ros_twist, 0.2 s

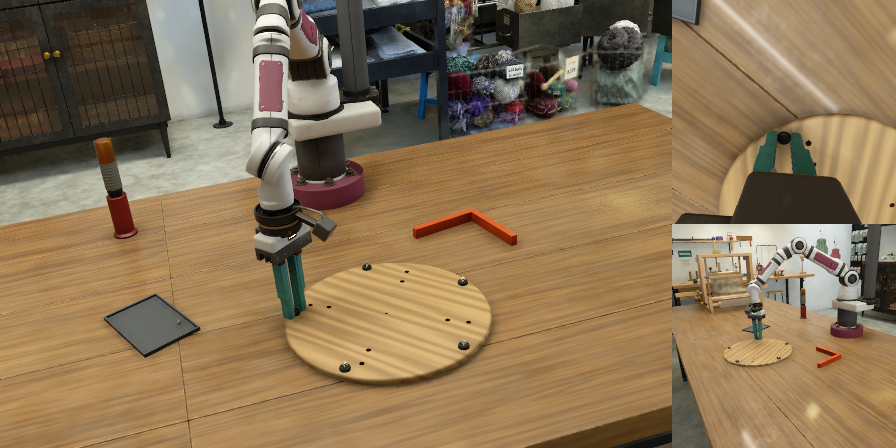R 444 -158 25, 0 1 -100, -58 81 1, 15. Camera 1395 -280 634, -88 19 -45, 25 96 -10

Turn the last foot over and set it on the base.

twist: {linear: {x: 0.000, y: 0.000, z: 0.000}, angular: {x: 0.00, y: 0.00, z: 0.00}}
gripper: {position: 0.013}
